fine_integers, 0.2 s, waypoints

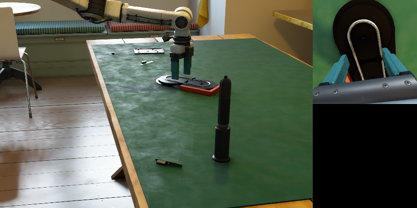R 918 232 43, 0 0 -100, 73 69 0, 76. Base. Camera 463 -1547 578, 18 92 -34, 98 -19 0
91767,23246,4288,-12459,-28821,-31,7642,0,0,0

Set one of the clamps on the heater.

90931,20465,6244,-15044,-27560,-31,9400,-10,-3,1
